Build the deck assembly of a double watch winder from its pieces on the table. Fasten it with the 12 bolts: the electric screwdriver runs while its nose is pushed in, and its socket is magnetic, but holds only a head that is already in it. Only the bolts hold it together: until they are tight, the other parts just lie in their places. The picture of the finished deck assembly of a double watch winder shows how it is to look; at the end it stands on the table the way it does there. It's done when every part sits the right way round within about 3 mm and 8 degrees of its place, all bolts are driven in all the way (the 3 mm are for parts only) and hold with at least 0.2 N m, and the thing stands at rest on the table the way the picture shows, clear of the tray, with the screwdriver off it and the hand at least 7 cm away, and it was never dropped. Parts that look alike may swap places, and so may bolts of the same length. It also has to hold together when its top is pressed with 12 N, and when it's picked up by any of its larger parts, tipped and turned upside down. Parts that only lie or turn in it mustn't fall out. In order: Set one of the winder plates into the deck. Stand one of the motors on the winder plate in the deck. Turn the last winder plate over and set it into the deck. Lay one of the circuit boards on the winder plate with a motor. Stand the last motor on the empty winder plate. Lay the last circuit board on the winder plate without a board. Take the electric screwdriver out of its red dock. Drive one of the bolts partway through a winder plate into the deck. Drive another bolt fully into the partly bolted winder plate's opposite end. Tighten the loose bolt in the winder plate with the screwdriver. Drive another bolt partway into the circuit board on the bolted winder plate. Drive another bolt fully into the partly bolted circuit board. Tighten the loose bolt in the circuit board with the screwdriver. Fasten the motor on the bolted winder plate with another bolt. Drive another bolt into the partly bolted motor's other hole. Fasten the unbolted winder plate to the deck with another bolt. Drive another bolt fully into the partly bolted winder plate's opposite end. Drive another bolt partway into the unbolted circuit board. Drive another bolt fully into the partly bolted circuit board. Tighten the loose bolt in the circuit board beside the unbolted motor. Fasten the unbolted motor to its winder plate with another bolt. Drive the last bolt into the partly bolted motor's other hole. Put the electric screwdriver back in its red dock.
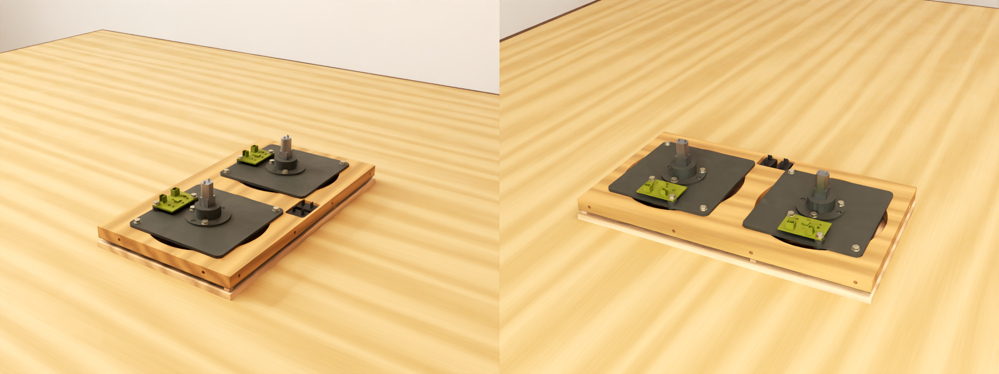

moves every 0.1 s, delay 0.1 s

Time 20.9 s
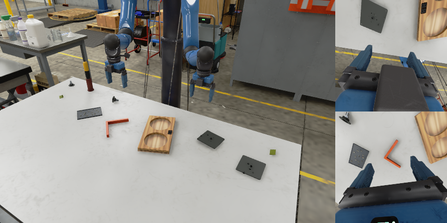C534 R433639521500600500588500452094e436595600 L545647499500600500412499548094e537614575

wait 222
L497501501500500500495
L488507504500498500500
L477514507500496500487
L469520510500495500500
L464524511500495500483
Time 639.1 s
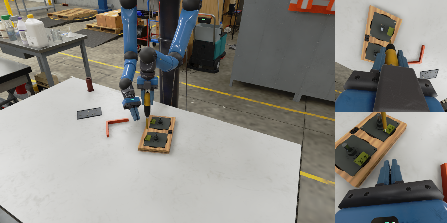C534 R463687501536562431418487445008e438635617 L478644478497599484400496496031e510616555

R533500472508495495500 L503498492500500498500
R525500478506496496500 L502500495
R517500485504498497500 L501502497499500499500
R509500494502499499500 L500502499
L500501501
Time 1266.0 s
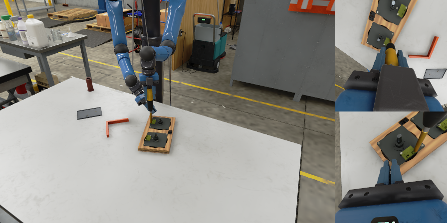C534 R482687524559567455440499420008e422625623 L478650503502599486401500485031e501609586

L500500501
hold
hold
hold
hold
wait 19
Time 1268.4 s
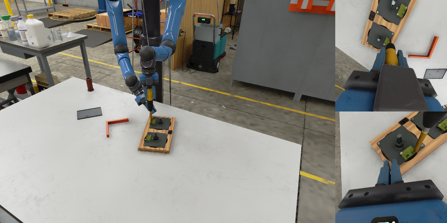C534 R482687524559567455440499420008e422625623 L478650503502599486401500485031e501609586

hold
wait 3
R500502500501500500500
R499508499 L499502501
R499511499 L499503502
R499509499 L499504502
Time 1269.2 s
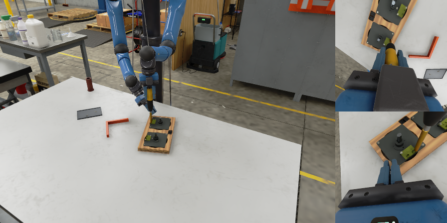C534 R482689523559567455440500420008e422625621 L478650503503599485401500485031e500609587

R500506499 L499505501
R501505499
R501505499
L500504500
L500505500
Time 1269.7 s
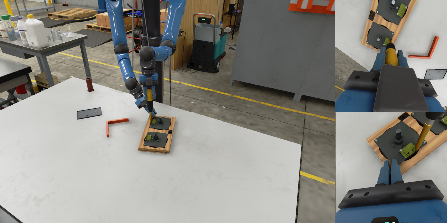C534 R482691523559566455440499420008e423624620 L478651504503599485401501485031e500609587

hold
hold
hold
hold
hold
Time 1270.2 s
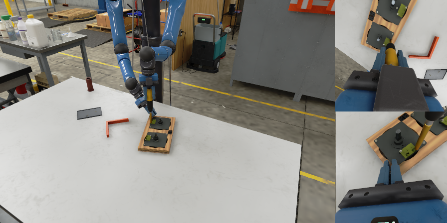C534 R482691523560566455440499420008e423624620 L478651503503599485401500485031e500609587

hold
hold
hold
hold
hold
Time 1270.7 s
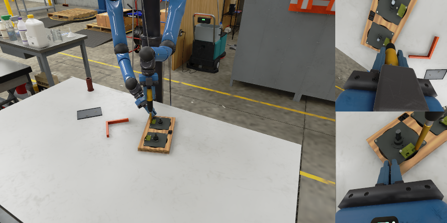C534 R482691523560566455440499420008e423624620 L478651503503599485401500485031e500609587

L500504500
hold
L500504500
hold
L501505500
